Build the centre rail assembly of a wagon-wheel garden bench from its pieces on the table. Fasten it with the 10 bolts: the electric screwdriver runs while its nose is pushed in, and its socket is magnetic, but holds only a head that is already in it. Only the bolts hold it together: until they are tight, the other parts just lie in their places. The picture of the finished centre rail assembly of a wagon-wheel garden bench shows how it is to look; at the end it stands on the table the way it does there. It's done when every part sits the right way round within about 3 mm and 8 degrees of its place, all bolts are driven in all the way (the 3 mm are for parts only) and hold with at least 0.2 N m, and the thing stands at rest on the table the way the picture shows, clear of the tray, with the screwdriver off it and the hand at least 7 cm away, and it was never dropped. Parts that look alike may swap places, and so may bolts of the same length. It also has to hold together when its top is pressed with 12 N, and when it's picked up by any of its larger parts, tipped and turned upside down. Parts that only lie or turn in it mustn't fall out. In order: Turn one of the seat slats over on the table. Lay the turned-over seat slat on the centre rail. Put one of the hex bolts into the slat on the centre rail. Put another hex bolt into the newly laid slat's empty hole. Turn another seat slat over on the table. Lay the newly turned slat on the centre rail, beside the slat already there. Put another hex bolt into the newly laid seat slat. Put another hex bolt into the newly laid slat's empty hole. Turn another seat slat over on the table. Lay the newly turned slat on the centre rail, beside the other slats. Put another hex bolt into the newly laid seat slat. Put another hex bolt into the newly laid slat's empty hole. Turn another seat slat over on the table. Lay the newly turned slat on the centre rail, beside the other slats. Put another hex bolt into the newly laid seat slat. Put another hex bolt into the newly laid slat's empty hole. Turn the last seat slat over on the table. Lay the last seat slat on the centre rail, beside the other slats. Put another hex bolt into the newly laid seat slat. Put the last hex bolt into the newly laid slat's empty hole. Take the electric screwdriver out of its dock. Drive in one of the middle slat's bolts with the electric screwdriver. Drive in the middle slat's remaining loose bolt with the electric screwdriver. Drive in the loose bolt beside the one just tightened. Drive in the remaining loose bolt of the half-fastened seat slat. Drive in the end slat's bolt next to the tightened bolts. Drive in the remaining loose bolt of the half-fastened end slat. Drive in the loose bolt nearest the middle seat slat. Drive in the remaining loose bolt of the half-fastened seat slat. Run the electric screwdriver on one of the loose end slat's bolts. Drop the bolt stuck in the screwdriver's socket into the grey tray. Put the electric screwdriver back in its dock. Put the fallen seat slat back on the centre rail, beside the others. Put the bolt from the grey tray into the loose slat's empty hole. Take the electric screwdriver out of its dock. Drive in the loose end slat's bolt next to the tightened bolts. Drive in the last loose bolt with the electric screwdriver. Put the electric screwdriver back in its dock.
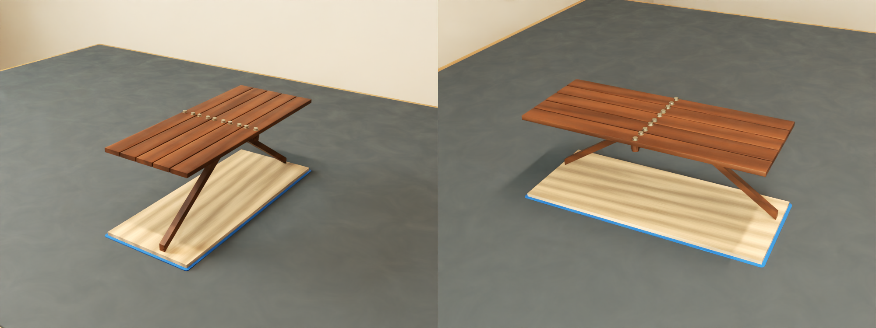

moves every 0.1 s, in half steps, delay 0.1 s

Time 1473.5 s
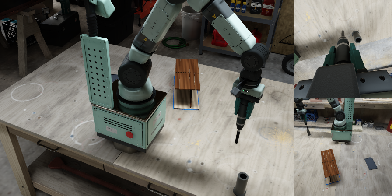C535 R583677466500600500583500445031e527575503

R513518391
R508534419
R505548452
R502544481
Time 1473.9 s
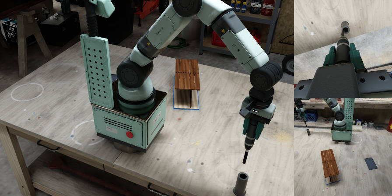C535 R585683447500600501583500443031e535582493

R501530494500502500500
R500512502
hold
R500498502
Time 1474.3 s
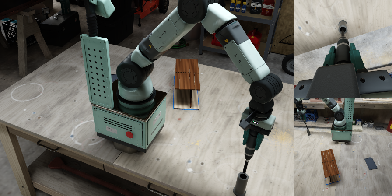C535 R585688445500600500582500443031e537584492

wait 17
R500500500
R502504500
R500512500
R498518500
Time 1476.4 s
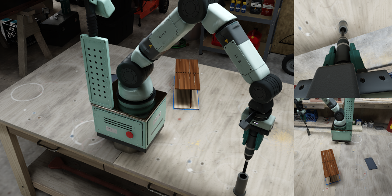C535 R585689446500600501582500443031e537584492

R498524500
R500532500
R500540498
R500546500
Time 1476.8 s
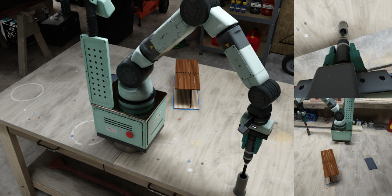C535 R585694446500600501582500443031e539586490

R500550500
R500550500
R500542500
R500534500
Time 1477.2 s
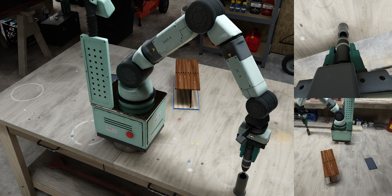C535 R585705446500600501582500443031e543590488

R500528500
R500522500
R500514500
R500508500
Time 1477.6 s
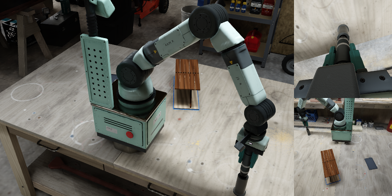C535 R585711446500600501582500443031e546594486

hold
hold
hold
hold
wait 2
